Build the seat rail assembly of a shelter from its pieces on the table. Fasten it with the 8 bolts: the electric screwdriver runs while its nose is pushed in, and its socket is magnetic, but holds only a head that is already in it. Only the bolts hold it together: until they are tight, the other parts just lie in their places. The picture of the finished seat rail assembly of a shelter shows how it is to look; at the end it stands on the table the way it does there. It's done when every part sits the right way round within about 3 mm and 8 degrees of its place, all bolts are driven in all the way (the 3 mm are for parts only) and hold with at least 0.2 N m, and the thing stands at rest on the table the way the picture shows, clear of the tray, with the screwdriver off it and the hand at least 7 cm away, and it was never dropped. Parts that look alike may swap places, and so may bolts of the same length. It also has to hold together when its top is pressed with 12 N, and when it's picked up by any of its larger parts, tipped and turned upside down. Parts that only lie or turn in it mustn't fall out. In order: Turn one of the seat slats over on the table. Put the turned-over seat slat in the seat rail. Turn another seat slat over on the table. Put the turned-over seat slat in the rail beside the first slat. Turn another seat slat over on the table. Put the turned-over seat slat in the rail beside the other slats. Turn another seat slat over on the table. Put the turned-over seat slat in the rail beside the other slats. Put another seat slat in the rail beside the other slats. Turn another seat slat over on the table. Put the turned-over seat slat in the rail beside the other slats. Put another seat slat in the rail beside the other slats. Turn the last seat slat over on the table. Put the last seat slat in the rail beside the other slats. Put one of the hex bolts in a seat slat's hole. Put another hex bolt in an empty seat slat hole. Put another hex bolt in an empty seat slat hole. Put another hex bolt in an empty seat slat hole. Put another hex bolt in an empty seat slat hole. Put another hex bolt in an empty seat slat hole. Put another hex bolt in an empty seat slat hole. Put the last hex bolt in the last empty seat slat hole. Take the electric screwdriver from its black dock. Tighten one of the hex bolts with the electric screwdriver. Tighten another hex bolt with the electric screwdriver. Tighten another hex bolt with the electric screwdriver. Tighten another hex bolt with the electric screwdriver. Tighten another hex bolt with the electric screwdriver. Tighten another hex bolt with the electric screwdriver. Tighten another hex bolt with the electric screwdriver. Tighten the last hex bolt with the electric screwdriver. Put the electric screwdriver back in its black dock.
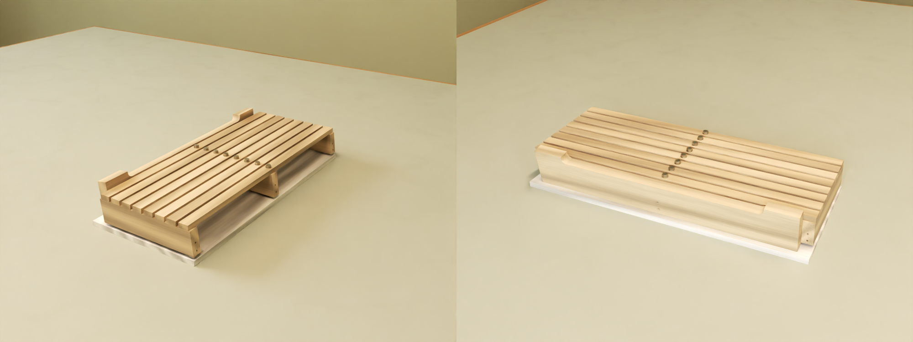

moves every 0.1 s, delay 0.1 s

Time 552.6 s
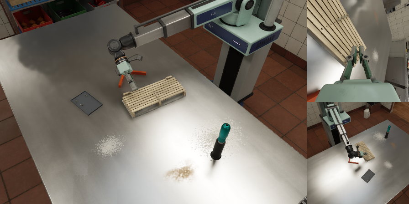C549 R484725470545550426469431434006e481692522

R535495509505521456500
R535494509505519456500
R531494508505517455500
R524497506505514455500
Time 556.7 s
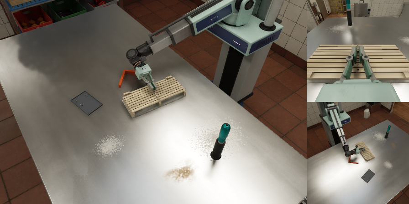C549 R505731475547516413413496452006e499713533

R500505499
R500505500
R500505500
hold
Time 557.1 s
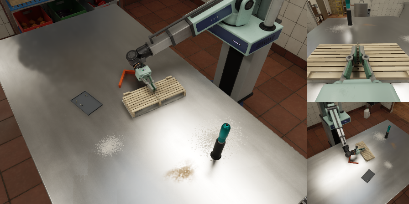C549 R505732475547515413413497452006e499714533

R500502500
hold
R500501500
hold
hold
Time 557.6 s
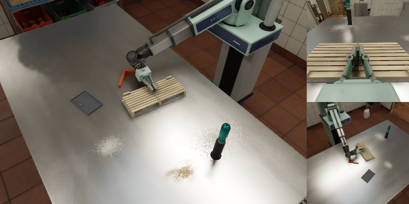C549 R505733475547515413413497452006e499715533

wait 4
R500501501
R500502501
R500503501
R500503501
R500503501
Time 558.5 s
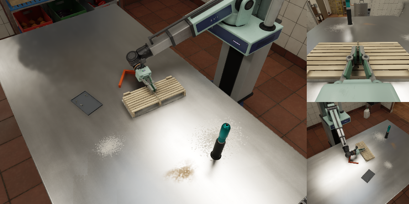C549 R505734475547515413413497452006e499716533

R500502500
R500502500500500500514
R500501500500500500507
hold
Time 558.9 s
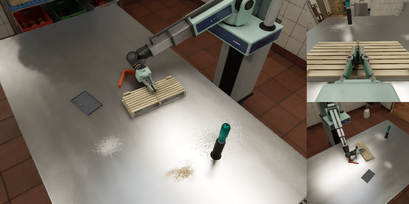C549 R505735475547515413413497452010e499716533

hold
hold
hold
R500498500
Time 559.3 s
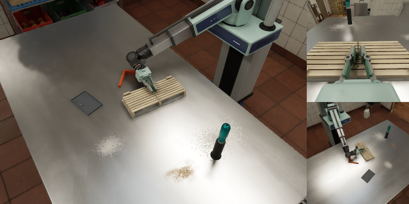C549 R505735475547515413412497452013e499716533

R500495500
R500492500
R500490500
R500491500
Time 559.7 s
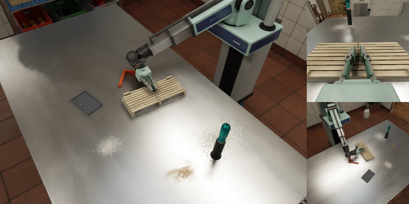C549 R505733475547515413412497452013e499714533

R500494500
hold
hold
hold
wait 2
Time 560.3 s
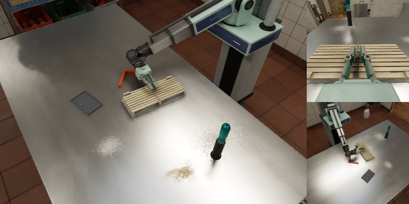C549 R505731475547515413412497452013e499713533

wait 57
R498496500
R496488500
R491482499500499504500
R485483498500498512500
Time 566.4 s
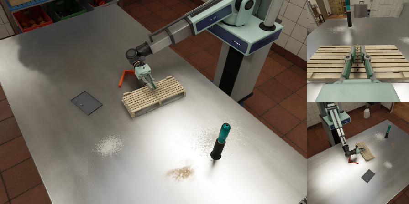C549 R504729475547515413413497452013e499712533

R475489497500495523500
R464497498500491533500
R454503497500487541500
R448507496500484544500
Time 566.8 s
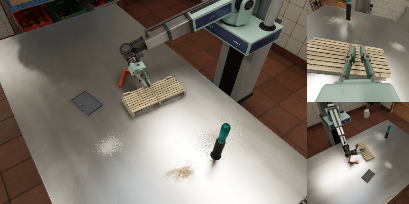C549 R495725474547529417420473446013e492703531

R445508495500482545500
R445507496501480544500
R444506497502477543500
R444507498503475541500
